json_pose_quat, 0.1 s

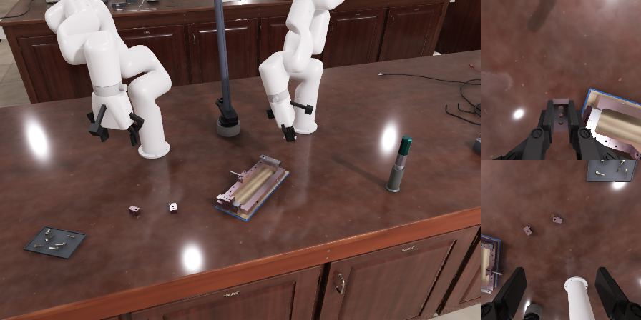R 390 -424 271, 0 0 -100, -50 -87 0, 89. L 288 164 126, 17 29 -94, 85 -53 -1, 19. Camera 1365 -340 839, -78 23 -58, 28 96 0
{"right": {"position": [0.390, -0.424, 0.271], "rotation": [0.001, 0.966, -0.258, 0.001], "gripper": 0.089}, "left": {"position": [0.288, 0.164, 0.126], "rotation": [0.085, -0.862, -0.479, -0.144], "gripper": 0.019}}

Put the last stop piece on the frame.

{"right": {"position": [0.391, -0.424, 0.271]}, "left": {"position": [0.299, 0.109, 0.125], "rotation": [0.094, -0.891, -0.390, -0.214], "gripper": 0.000}}
